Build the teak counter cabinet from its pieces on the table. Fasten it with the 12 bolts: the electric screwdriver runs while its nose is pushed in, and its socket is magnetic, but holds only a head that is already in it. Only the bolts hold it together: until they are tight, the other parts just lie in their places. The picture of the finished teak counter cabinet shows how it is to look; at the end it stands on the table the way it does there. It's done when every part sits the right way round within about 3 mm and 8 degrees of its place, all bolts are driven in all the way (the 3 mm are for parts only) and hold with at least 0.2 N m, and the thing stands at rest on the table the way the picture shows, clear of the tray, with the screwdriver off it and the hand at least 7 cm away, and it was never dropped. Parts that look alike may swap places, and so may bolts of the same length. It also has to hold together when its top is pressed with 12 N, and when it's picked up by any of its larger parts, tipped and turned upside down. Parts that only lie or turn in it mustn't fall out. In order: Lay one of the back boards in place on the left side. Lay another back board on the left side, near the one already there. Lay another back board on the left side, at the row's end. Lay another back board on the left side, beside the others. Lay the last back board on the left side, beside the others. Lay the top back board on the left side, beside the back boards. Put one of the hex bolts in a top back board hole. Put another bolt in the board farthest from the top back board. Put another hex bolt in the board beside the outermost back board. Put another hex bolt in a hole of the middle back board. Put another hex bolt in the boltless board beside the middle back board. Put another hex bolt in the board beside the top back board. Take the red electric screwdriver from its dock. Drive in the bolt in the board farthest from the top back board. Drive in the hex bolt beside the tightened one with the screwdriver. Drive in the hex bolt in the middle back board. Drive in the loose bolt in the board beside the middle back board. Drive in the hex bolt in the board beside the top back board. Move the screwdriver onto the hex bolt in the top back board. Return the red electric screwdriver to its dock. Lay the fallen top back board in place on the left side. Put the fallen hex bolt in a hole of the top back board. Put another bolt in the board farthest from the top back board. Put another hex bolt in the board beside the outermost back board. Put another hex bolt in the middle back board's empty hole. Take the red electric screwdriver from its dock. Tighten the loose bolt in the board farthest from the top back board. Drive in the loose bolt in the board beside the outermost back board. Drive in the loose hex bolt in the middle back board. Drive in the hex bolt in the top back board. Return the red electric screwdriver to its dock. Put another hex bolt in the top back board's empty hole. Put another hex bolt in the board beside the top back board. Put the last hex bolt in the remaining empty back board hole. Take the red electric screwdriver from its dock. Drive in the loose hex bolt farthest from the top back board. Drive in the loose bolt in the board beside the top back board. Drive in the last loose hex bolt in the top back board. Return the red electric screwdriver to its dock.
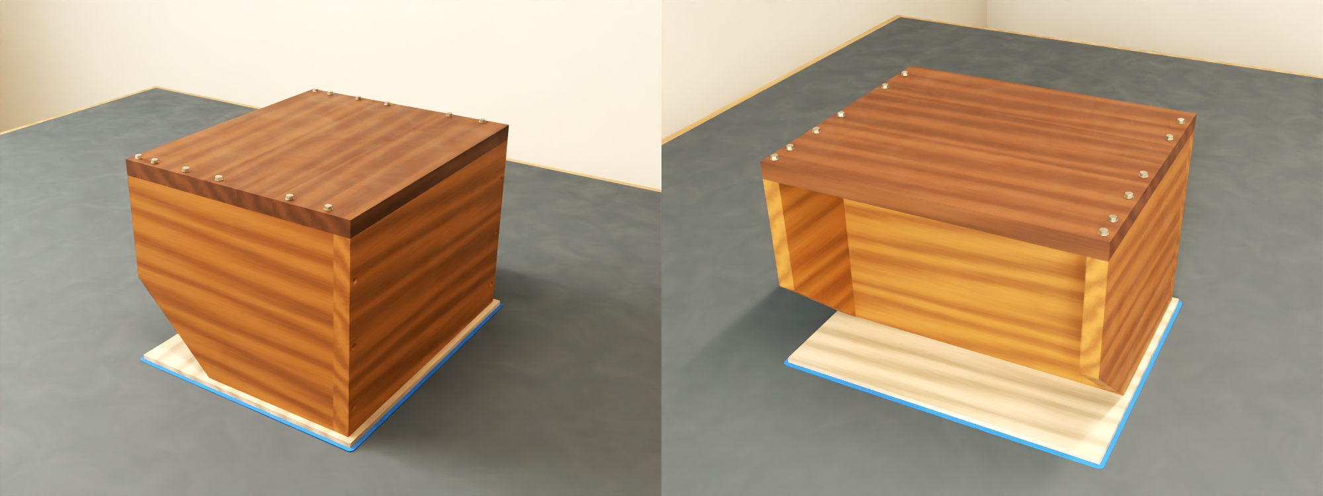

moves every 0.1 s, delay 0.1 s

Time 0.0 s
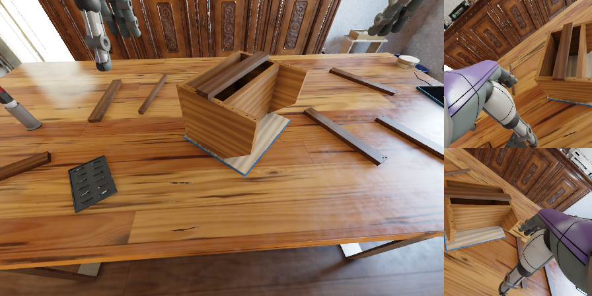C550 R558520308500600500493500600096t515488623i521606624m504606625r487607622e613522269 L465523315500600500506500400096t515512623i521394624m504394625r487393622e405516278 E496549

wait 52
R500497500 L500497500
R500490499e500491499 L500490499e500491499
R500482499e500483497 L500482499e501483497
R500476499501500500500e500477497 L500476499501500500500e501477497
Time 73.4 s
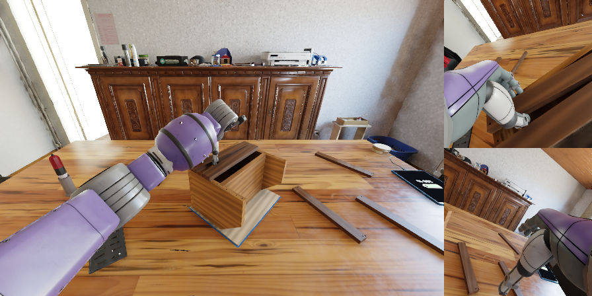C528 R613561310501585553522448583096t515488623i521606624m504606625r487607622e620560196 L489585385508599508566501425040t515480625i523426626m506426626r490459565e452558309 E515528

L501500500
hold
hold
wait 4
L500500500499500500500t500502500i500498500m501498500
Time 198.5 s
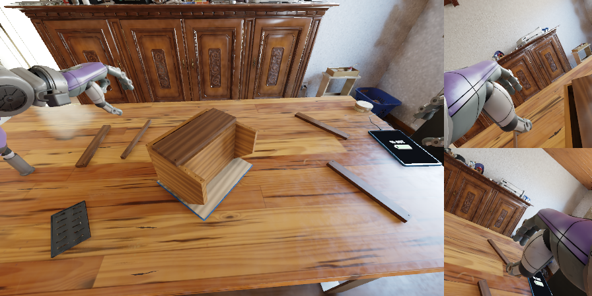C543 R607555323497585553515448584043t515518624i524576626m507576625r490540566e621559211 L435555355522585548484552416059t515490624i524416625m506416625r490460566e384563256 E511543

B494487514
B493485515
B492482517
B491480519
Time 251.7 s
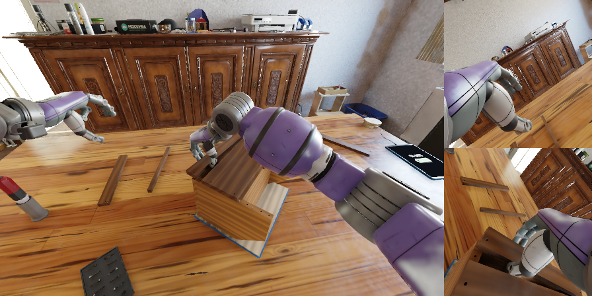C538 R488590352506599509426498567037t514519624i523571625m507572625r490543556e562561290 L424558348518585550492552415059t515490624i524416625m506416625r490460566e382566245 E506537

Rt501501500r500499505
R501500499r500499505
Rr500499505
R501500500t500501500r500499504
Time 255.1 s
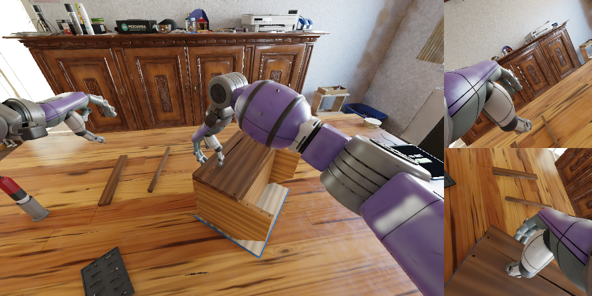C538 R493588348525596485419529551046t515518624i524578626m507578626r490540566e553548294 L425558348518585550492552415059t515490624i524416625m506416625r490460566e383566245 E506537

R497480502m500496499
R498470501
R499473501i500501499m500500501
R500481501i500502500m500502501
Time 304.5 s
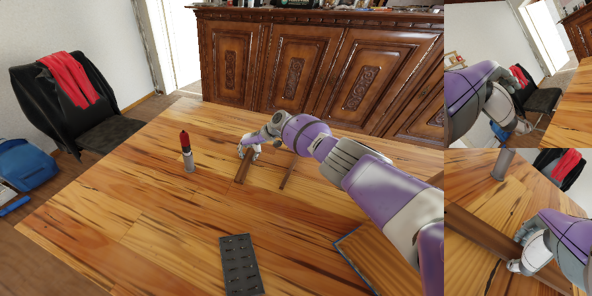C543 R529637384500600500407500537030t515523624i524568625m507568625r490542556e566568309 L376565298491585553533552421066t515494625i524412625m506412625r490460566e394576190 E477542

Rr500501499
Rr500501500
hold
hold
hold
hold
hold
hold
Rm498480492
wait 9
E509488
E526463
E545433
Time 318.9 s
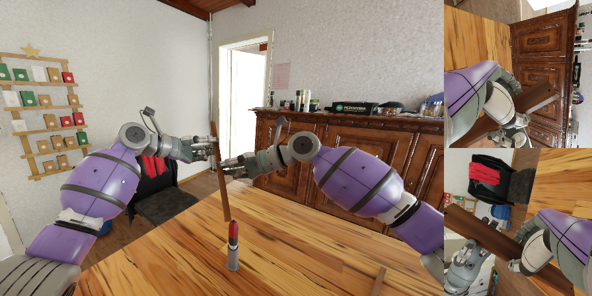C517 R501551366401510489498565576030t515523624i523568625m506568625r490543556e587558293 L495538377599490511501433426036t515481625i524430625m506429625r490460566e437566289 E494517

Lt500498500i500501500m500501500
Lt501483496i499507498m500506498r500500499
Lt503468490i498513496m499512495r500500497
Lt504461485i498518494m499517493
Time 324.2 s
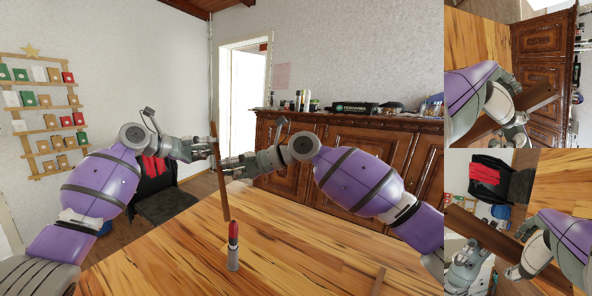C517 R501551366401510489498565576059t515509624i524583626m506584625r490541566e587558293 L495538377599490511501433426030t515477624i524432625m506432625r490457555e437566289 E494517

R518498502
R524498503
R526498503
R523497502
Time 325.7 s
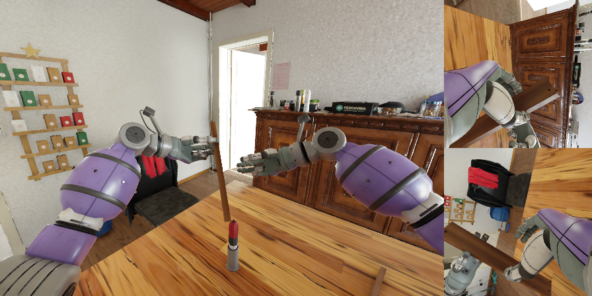C517 R516550368401510489498565576059t515509624i524583626m506584625r490541566e593557289 L495538377599490511501433426030t516477624i524432625m506432625r490457555e437566289 E494517

R537509503506507498500
R549511502509508497500
R560512499511510494500e529508469
R568510495513511491500
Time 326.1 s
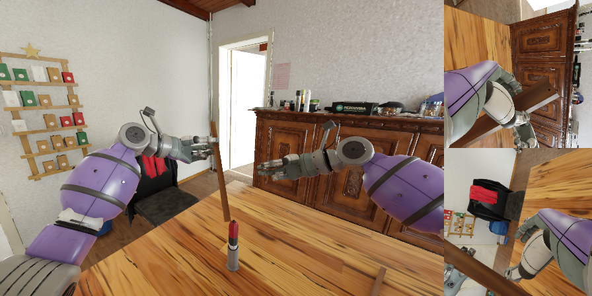C517 R535554369401515502510555583059t515509624i524583626m506584625r490541566e601560282 L495538377599490511501433426030t516477624i524432625m506432625r490457555e437566289 E494517

R573507491515512487500e533501458
R577503485517512482500
R572495480517510477500e530486452
R565487476517508473500
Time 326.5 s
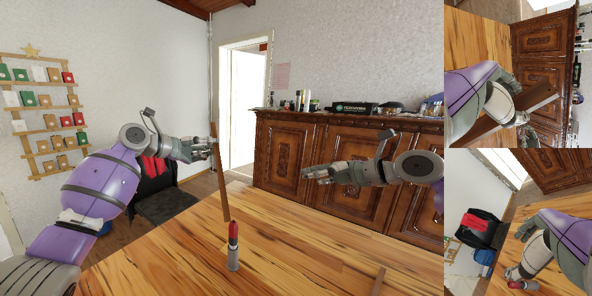C517 R567557365409533525535529589059t515509624i524583626m506584625r490541566e616560264 L494538377599490511501433426030t516477624i524432625m506432625r490457555e436566289 E494517

R554480474517505469500e522468454
R539473474516502466500 L500500500
R522471477515499464500e509457467
R507469481513495464500e503453474
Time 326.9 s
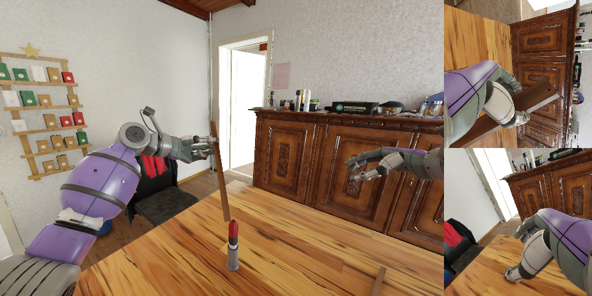C517 R589548355435563543545486588059t515509624i524583626m506584625r490540566e625546244 L495537377599490511501433426030t516477624i524432625m506432625r490457555e436566289 E494517

R493473486511492466500e498453483 Le500499500
R482479490509490468500e493455490
R473485492506488471500e490462496
R474483494506489477500e490465498
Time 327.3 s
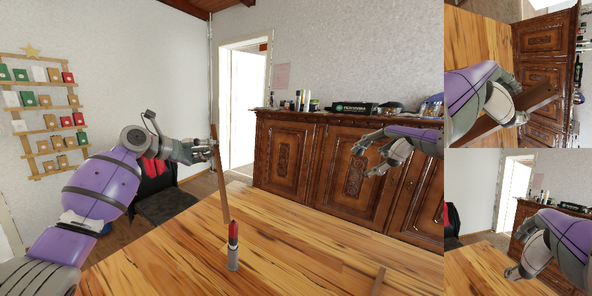C518 R586538349467581549517454587059t515509624i524583626m506584625r490540566e625526235 L495538377599490511501433426030t516477624i524432625m506432625r490457555e437566289 E494517

R476494496504490482500
R481497497502492487500
R488499498501495492500
R495499499
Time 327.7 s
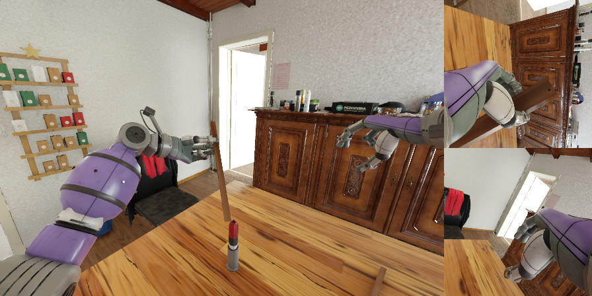C517 R577535347482585549493449585059t515509624i524583626m506584625r490540566e621514236 L495538377599490511501433426030t516477624i524432625m506432625r490457555e436566289 E494517

R499500500
hold
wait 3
R501501500
R500504500 Lt504462486
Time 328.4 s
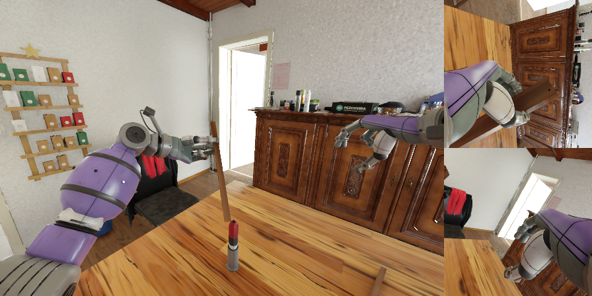C517 R576535347482585550491448585059t515509624i524583626m506584625r490540566e621513236 L495538377599490511501433426030t516477624i524432625m506432625r490457555e437566289 E494517

R500510500
R500520500
R500527500
R500531500
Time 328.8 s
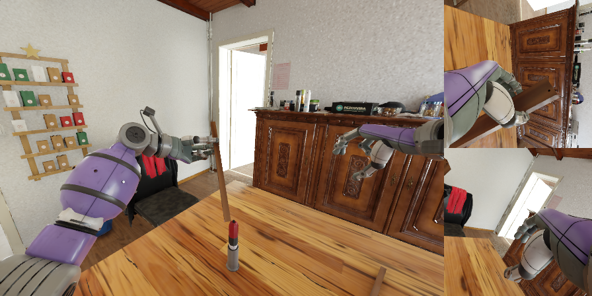C517 R576542347482585550491448585059t515509624i524583626m506584625r490540566e622516237 L495538377599490511501433426030t515477624i524433625m506432625r490457555e437566289 E494517

R500532500
R500534500
R499534500
R499534500
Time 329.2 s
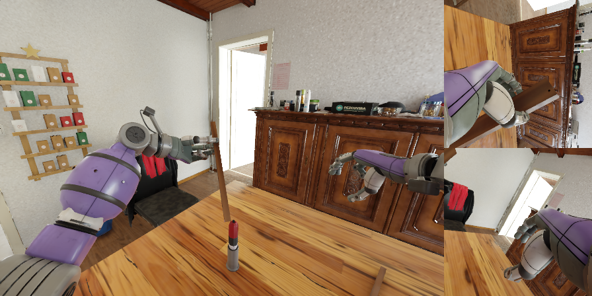C517 R576556348482585550491448585059t515509624i524583626m506584625r490540566e625529238 L495538377599490511502433426030t515477624i524433625m506432625r490457555e436566289 E494517

R500534500
R500532500 Lt506462486
R500529499
R500521499
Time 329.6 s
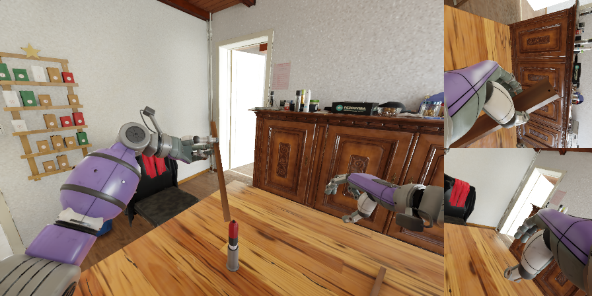C517 R576571348482585550491448585059t515509624i524583626m506584625r490540566e626537239 L495538377599490511502433426030t515477624i524433625m506432625r490457555e436566289 E494517

R501512500 Lt505462485
R501506500
hold
hold
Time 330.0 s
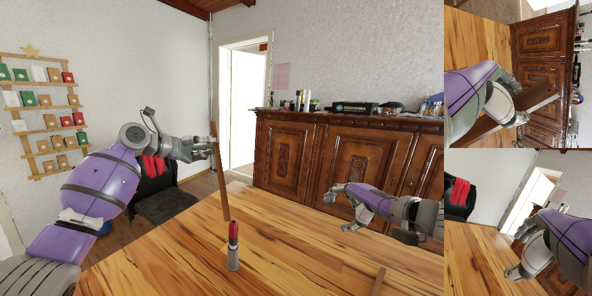C517 R576575348482585550491448585059t515509624i524583626m506584625r490540566e626539239 L495538377599490511502433426030t516478624i524432625m506432625r490457555e436566289 E494517

hold
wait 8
L498501499499500502500
L493504499498500506500
L485508499497499511500
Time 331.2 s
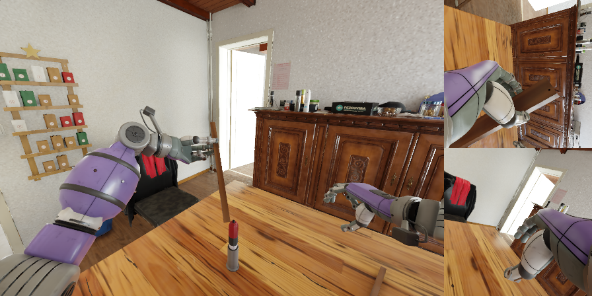C517 R576575347482585550491448585059t515509624i524583626m506584625r490540566e626539239 L494538377599492511503432427030t516477624i524432625m506432625r490457555e436565289 E494517

L477512498496498517500
L471515497494497523500
L469516497494497525500
R500500500 L469517498494497525500
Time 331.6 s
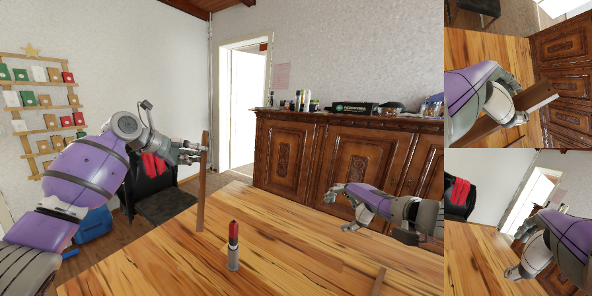C517 R576575347482585550491448585059t515509624i524583626m506584625r490540566e626539239 L484545376597521514525431432030t516477624i524432625m506432625r490457555e431560289 E494517

L470517498494497524500
L471517498494498524500
L472518499494498524500
L472518499493497526500
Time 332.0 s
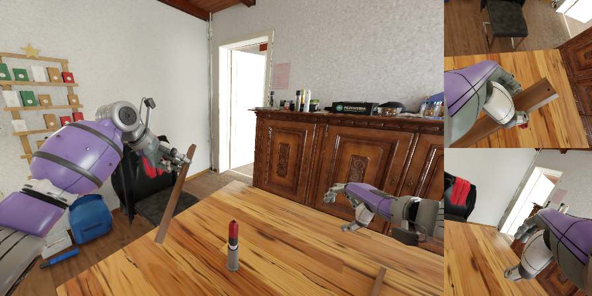C517 R576575348482585550491448585059t515509624i524583626m506584625r490540566e626539239 L470554375582555514551440439030t516477624i524432625m506432625r490457555e427552289 E494517

L472518498493497526500
L472518498494497526500
L472519498494497525500
L472520499494497525500
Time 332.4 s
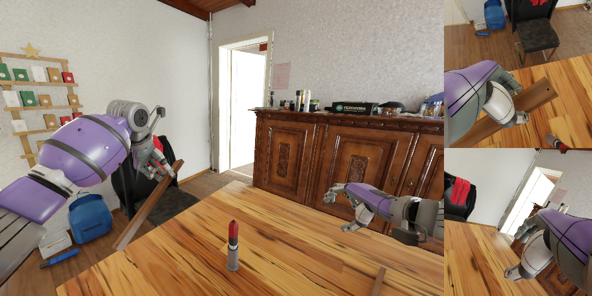C517 R576575348482585550491448585059t515509624i524583626m506584625r490540566e626539239 L456564375554583511574459447030t516477624i524433625m506432625r490457555e428546290 E494517

L472520499494497526500
L474519499494497525500e508495502
L474519499494497524500
L477516499495498521500
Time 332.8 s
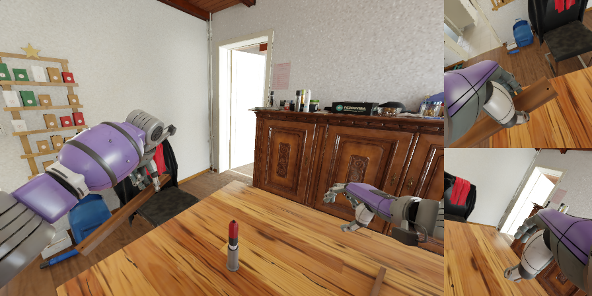C517 R576575348482585550491448585059t515509624i524583626m506584625r490540566e626539239 L442573374519598504587485453030t516478624i524433625m506432625r490457555e431544291 E494517

L485512500496499514500
L492507501498499508500
hold
hold
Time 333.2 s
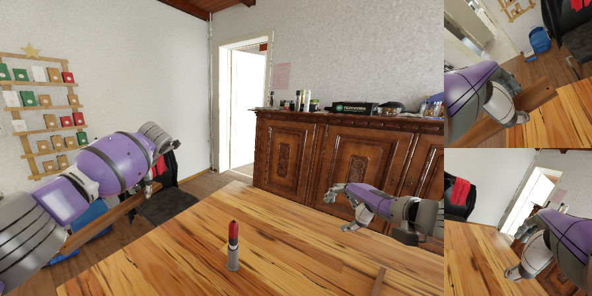C517 R576575348482585550491448585059t515509624i524583626m506584625r490540566e626539239 L436578374500600500589500455030t516478624i524433625m506432625r490457555e434544292 E494517

L500500499
hold
hold
Lt503462486
hold
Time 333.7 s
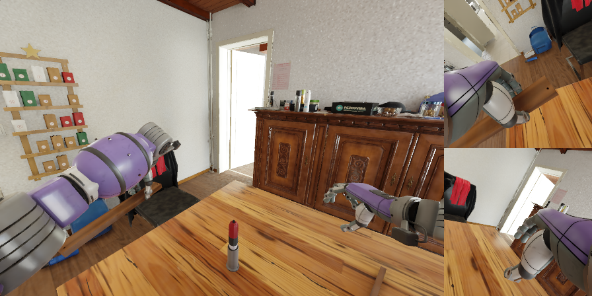C517 R576575348482585550491448585059t515509624i524583626m506584625r490540566e626539239 L436578374500600500589500455030t516478624i524433625m506432625r490457555e434545292 E494517

B498498497
B495495491
B491491485
B487488480
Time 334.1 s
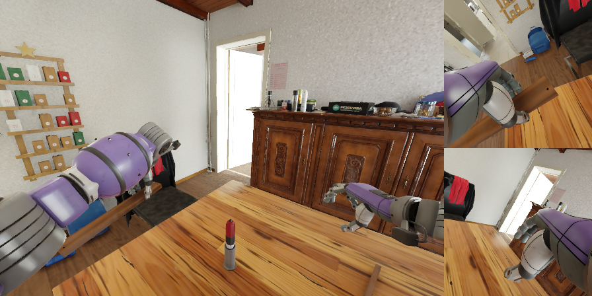C518 R576575347482585550491449585059t515509624i524583626m506584625r490541566e626539240 L436578374501600500589500455030t516478624i524433625m506432625r490457555e433544291 E494517

B484485475
B480481470
B477478465
B475476461
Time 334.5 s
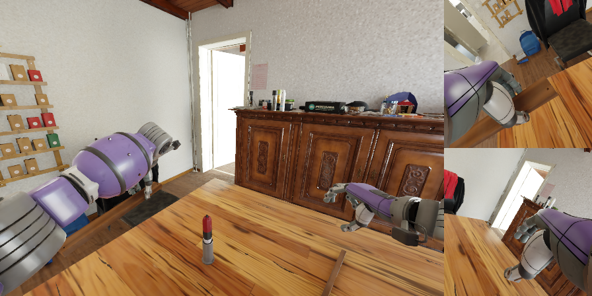C518 R576575347482585550491449585059t515509624i524583626m506584625r490541566e625539242 L436578374500600500589500455030t516478624i524433625m506432625r490457555e432544292 E494517

B471474455
B468472451
B467470449
B465468446
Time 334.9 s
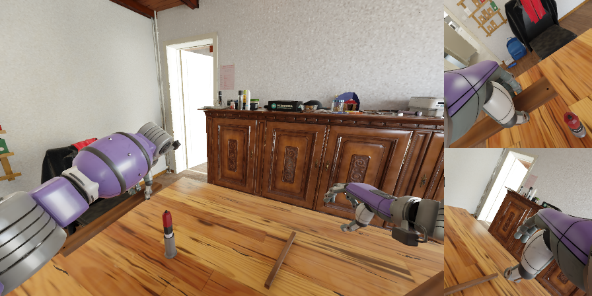C517 R576575348482585550491448585059t515509624i524583626m506584625r490540566e624539243 L436578374500600500589500455030t516478624i524433625m506432625r490457555e430545292 E494517

B462466442
B461466441
B460465439
B459464438
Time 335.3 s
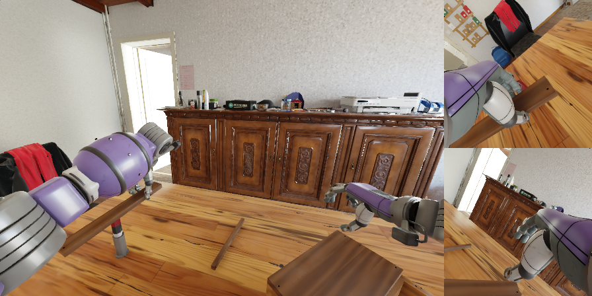C518 R576575348482585550491448585059t515509624i524583626m506584625r490540566e623539244 L436578374500600500589500455030t516478624i524433625m506432625r490457555e429544292 E494517

B459464438
B460464438
B459464438
B460464439
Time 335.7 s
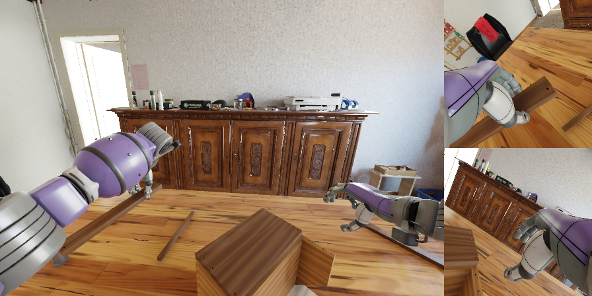C518 R576575348482585550491448585059t515509624i524583626m506584625r490540566e623539244 L436578374500600500589500455030t516478624i524433625m506432625r490457555e429544292 E494517

B462466441
B462466442
B464468445
B466469448
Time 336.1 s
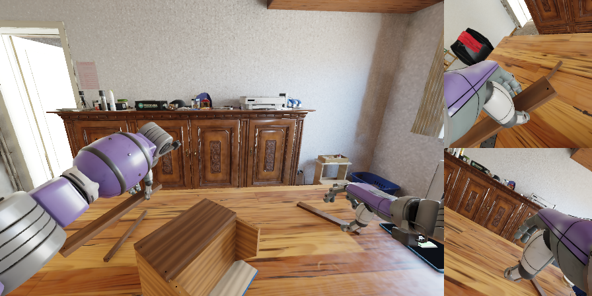C518 R576575348482585550491448585059t515509624i524583626m506584625r490540566e623539243 L436578374500600500589500455030t516478624i524433625m506432625r490457555e430544292 E494517

B468471451
B471474456
B474476458
B477479463
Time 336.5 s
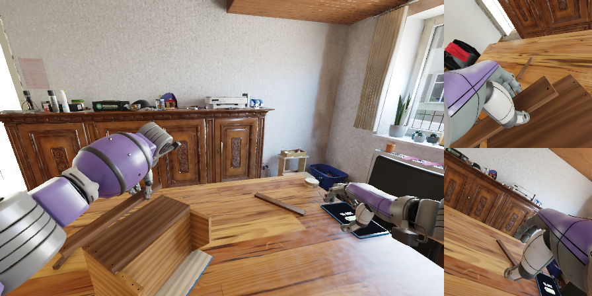C517 R576575348482585550491448585059t515509624i524583626m506584625r490540566e624539242 L436578374500600500589500455030t516478624i524433625m506432625r490457555e431544292 E494517

B480481468
B484484475
B487487479
B490491485
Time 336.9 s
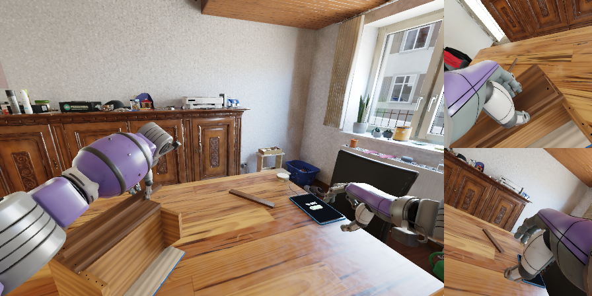C517 R576575348482585550491448585059t515509624i524583626m506584625r490540566e625539241 L436578374500600500589500455030t516478624i524433625m506432625r490457555e432545292 E494517

B494494490
hold
hold
hold
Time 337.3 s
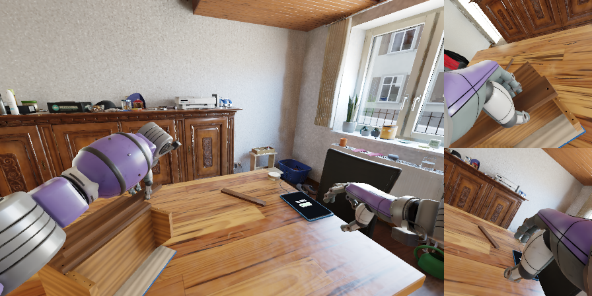C517 R576575348482585550491448585059t515509624i524583626m506584625r490540566e626539240 L436578374500600500589500455030t516478624i524433625m506432625r490457555e434545292 E494517

hold
hold
hold
hold
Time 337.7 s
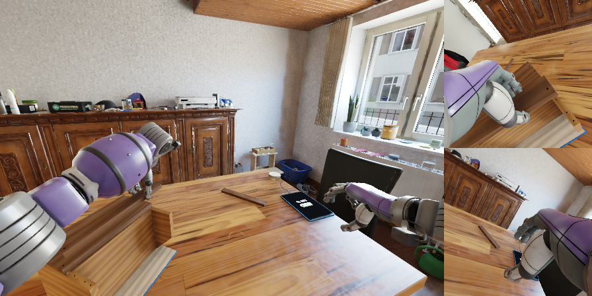C517 R576575348482585550491448585059t515509624i524583626m506584625r490540566e626539239 L436578374500600500589500455030t516478624i524433625m506432625r490457555e434545292 E494517

hold
hold
Lt503462486
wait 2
Li497519494 E512506
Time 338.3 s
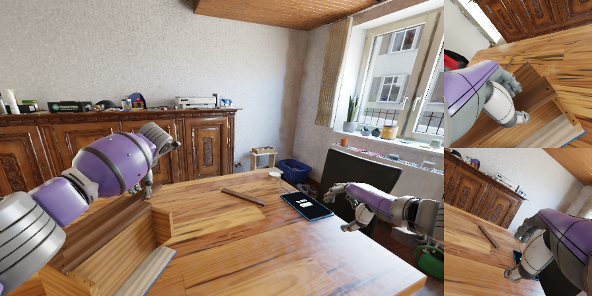C517 R576575348482585550491448585059t515509624i524583626m506584625r490540566e626539239 L436578374500600500589500455030t515478624i524433625m506432625r490457555e434545292 E494517

E538519
E571535
E596547
E605551
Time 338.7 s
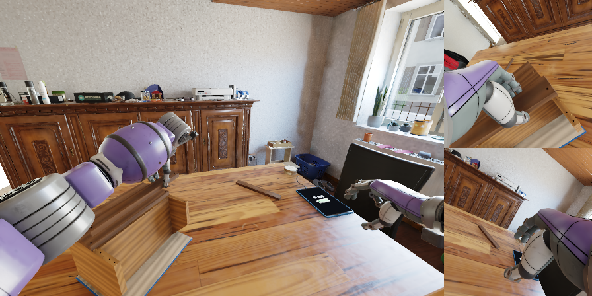C523 R597573332491585552507448585059t515509624i524583626m506584625r490540566e626537216 L464576383500600500580500440030t515477624i523433625m506432625r490457555e447542303 E505522

E593545
E562531
hold
hold
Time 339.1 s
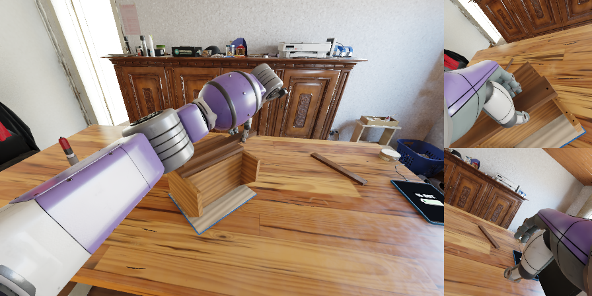C532 R627569293510585552536448578059t515509624i524583626m506584625r490540566e615533174 L520572387500600500554500416030t515477624i523433625m506432625r490457555e476538317 E525532

hold
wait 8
Lm499519491
hold
Lt503462486
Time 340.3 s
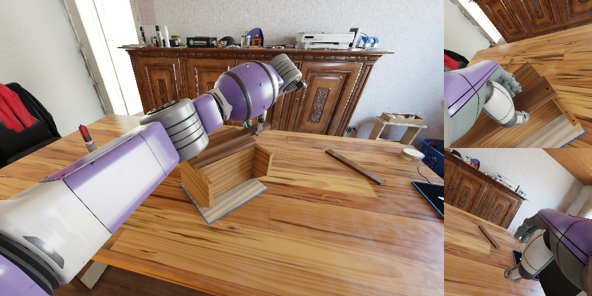C534 R630569287512585551539448576059t515509624i524583626m506584625r490540566e613532169 L527571386500600500551500414030t515477624i523433625m506432625r490457555e480538318 E527533

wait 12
Lt503463486
hold
hold
hold
hold
L500500500
L500504499499500501500
L501509499499500502500
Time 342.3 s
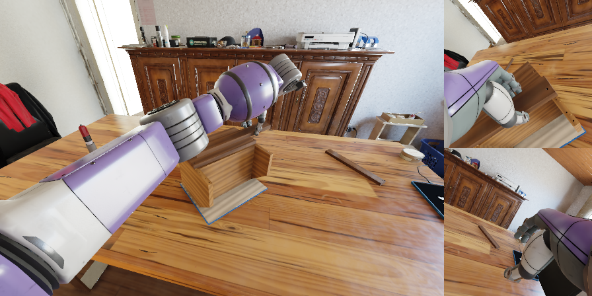C534 R630569287512585551539448576059t515509624i524583626m506584625r490540566e613532169 L527572386500600500551500414030t515478624i523433625m506432625r490457555e480538318 E527533

L502517498498500503500t502463486
L503524497498499504500
L503527497497499504500
L503527498497500504500
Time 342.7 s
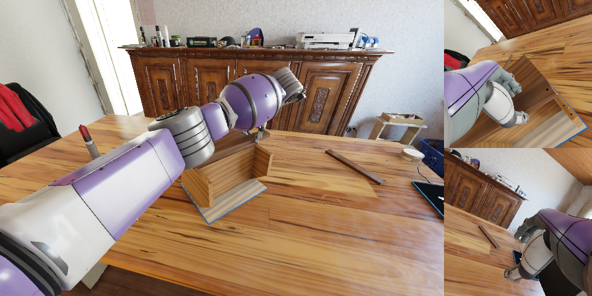C534 R630569287512585551539448576059t515509624i524583626m506584625r490540566e613532169 L527580385496600497551500414030t514477624i523433625m506432625r490457555e483541317 E527533

L502523499498500504500t504463486
L501518499
L500512500
L499507500500501500500
